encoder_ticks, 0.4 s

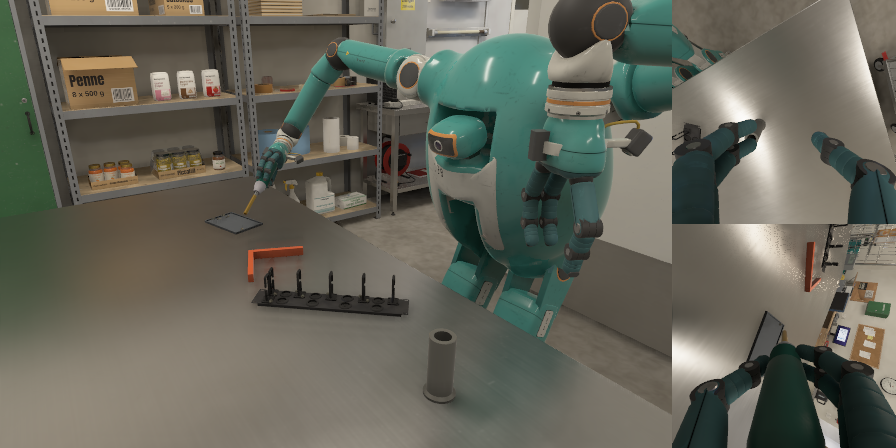R joints 30 105 -85 78 40 65 24, 346 -577 862, 69 55 -47, 22 46 86, 26, tips 0 -22 145, 12 20 146, -12 21 146. L joints 76 99 -51 104 -76 95 87, 415 429 1032, -1 0 -100, 50 86 0, 60, tips 0 39 146, 12 -37 147, -12 -38 147. Torso joints 458. Base. Camera 889 732 1259, -48 -80 -36, -85 52 -2
2391,3247,1081,2938,2501,2786,2318,26,0,-22,145,12,20,146,-12,21,146,2911,3175,1468,3236,1184,3125,3040,60,0,39,146,12,-37,147,-12,-38,147,458,0,0,2048

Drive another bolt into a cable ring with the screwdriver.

2361,3191,1062,2887,2549,2842,2416,11,0,5,134,12,-1,137,-12,-1,137,2912,3177,1469,3236,1186,3126,3039,60,0,39,146,12,-38,147,-12,-38,147,458,0,0,2048
